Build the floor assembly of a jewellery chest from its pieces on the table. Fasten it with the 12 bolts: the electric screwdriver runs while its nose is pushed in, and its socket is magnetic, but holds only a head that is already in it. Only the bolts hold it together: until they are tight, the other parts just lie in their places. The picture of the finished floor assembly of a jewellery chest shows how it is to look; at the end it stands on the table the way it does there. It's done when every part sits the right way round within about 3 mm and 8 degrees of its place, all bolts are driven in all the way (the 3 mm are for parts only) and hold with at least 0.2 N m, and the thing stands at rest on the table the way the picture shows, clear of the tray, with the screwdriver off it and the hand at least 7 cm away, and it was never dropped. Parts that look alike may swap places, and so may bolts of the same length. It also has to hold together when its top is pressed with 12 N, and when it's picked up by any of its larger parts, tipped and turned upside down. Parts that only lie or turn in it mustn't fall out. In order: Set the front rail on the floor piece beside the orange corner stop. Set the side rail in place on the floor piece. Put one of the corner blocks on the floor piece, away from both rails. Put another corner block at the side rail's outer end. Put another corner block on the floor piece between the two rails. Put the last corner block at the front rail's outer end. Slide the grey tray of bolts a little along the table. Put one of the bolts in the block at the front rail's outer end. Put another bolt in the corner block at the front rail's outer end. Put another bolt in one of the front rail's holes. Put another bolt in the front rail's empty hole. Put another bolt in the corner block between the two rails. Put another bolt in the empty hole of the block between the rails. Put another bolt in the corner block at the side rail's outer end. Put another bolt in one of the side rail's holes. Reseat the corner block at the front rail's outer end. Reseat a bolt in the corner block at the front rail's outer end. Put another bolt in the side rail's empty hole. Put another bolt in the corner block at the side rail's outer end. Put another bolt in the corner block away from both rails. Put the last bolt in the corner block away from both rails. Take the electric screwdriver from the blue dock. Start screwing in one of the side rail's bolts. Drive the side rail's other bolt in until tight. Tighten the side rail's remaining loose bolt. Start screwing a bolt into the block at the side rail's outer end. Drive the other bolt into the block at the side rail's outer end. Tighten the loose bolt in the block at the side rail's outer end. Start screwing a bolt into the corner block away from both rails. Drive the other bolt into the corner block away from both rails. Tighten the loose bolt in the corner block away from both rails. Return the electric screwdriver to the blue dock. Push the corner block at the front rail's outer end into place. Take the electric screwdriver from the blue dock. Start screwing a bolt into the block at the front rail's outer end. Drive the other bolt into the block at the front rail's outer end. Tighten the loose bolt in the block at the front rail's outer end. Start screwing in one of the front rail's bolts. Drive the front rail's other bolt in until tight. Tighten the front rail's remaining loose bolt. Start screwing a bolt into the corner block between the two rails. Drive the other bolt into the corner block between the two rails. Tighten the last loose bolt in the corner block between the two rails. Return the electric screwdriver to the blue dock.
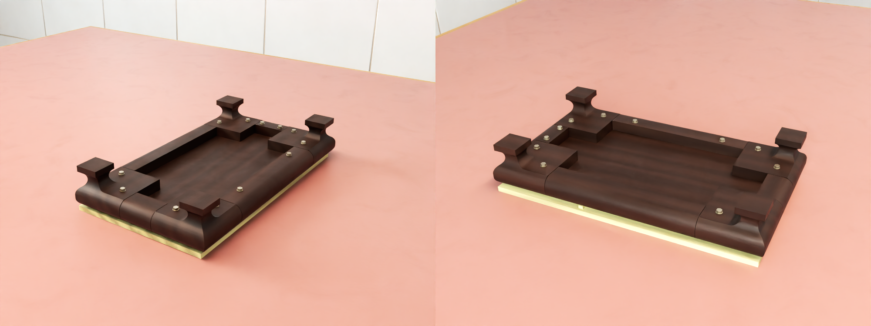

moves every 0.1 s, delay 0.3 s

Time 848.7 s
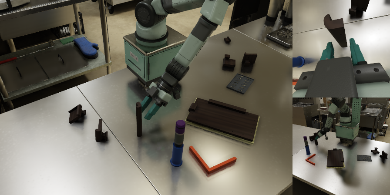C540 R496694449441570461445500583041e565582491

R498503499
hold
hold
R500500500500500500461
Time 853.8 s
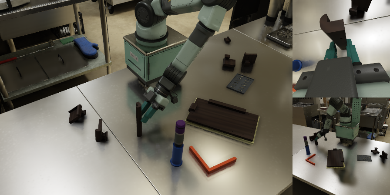C540 R494696448441571461445500583027e564583488

R524487491500509486500
R533491489499511481500
R540495489499512477500
R542499490499512474500
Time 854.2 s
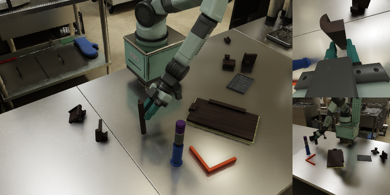C540 R502690445450580466455509589027e565576495

R541502492500511473500e464472491
R540503494500509473500e454472485
R542503496500509472500
R542503497501508472500
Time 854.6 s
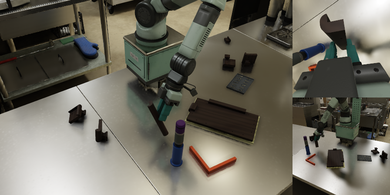C540 R520690442478594473477522595027e560568497

R542505499502508472500
R542506501503509472500
R544508503504509473500
R546509505504510473500
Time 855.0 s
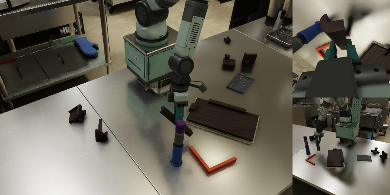C540 R539692442514596476499524597027e543562490

R547511508504511474500
R546513511504512476500
R545517513504513479500
R540519513503512482500
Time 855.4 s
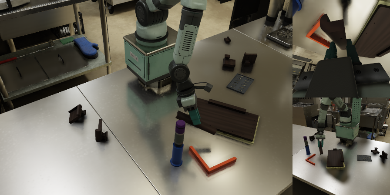C540 R556695444544587477520516597027e541567483

R533520512502510486500
R522519510501507491500
R513514507501504495500
R506509504501502498500
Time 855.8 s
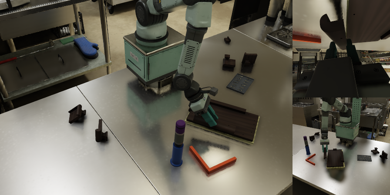C540 R574703449562574472539503592027e546579478

R502504501500501499500
hold
hold
hold
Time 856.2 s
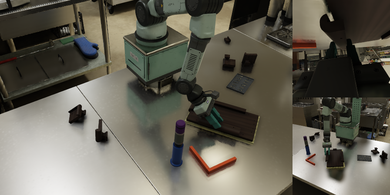C540 R578707451564571469543500590027e549585476

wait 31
R500501500
R500503500
R500504500499500501500
R500506500
R500507501
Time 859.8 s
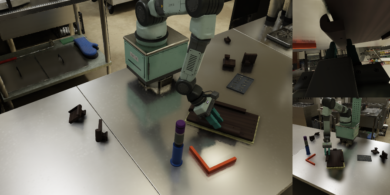C540 R578708451564571469543500590027e549585476

R501506501
R501503502
R501502502
R501501502
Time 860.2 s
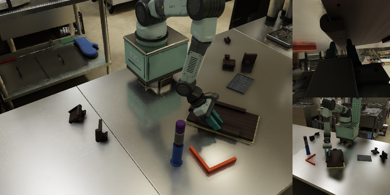C540 R578710451563571469543501590027e551588475

hold
R501500501
hold
hold
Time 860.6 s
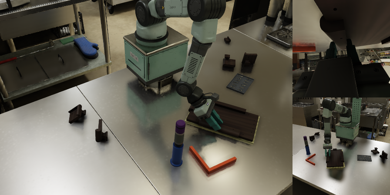C540 R578711451563571469543502590027e551588475

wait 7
R500500501500500499515
R500500500500500499511
hold
hold
R500500500
hold
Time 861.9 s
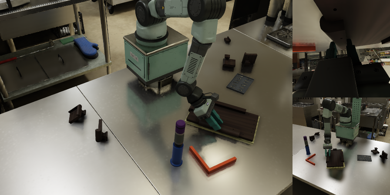C540 R578711452564570469543501590038e551588475

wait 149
R499498501
R498495501
R498490504500499500500
R498485508500498500500
R502483516500495500500
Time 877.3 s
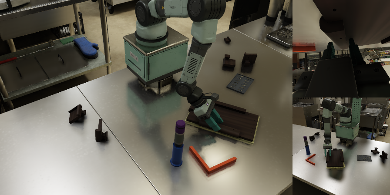C540 R578710452564570469543501590038e551588475

R509483525500491500504
R516487535500488500500
R522491543501484499500
R524495545501483499500
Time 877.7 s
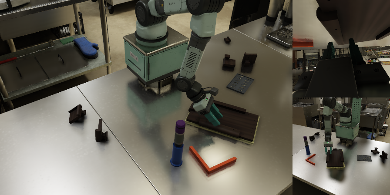C540 R578704457565570472538501592038e550581479

R525497547500483499500
R524497548500483499500
R524498549501483500500
R524499549501483500500
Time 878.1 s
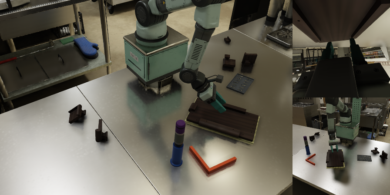C540 R587700476571570488515501599042e556578485

R522499548501484499505
R522498550501483499500
R521499549501483499503
R521499548501484499500
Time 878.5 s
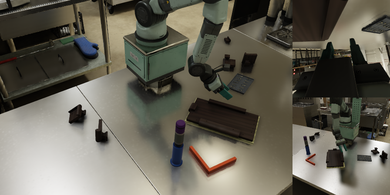C540 R599699500572569509487500599042e564577493

R520499548501484500500
R519499549500484500500
R518500549501484499503
R518500551501484499500
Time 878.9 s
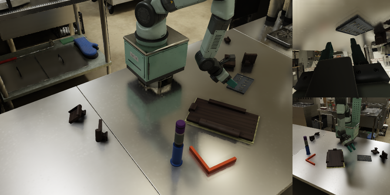C540 R607699519568568526466499594045e571577502

R518500551501485500500
R516500551501485500500
R516500550501484500500
R515500550501484500500
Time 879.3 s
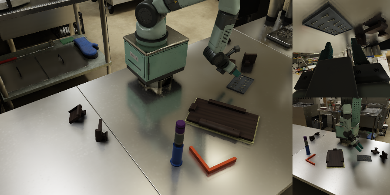C540 R615699544559568544442498581048e577578512

R515500552500484500504
R513501551500485500500
R513501551501485500500
R512502550501485499500
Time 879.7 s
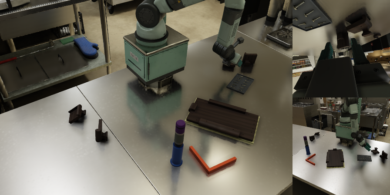C540 R621699564549567556426498567048e583579522

R512502550501485500500
R511501550501485500500
R510501550501485500500e511513524
R508501550501485500500
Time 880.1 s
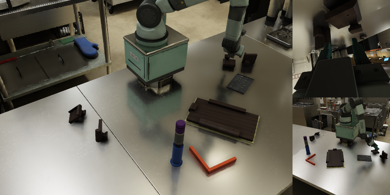C540 R627700589533566567411497546052e587584530

R508501550501485500500
R508502550501485500500
R507504551501485500500
R506505549501486500500
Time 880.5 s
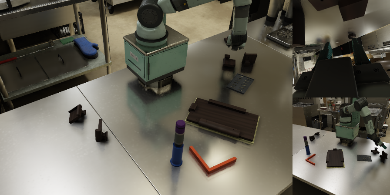C540 R630700609518566573404497527052e592590542

R505506548500486500500
R504507542500488500500
R503507535501490500500
R502506526501493500500
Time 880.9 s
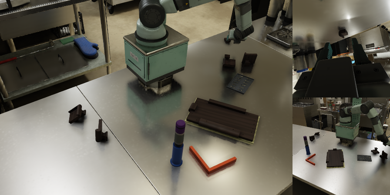C540 R633702631501565576400496504052e593599562

R502505514500496500500
R501503507500498500500
hold
hold
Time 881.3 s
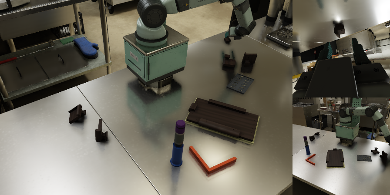C540 R634705645489565576401496490052e593607572

hold
hold
hold
hold
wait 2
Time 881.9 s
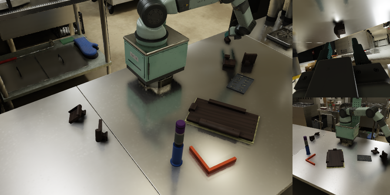C540 R634705646489564576401496489052e593608572

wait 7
R500501500
R500503502
R500506504500500500503
R499510507
R498514509500500500491
R498515510
R497514510500500500484
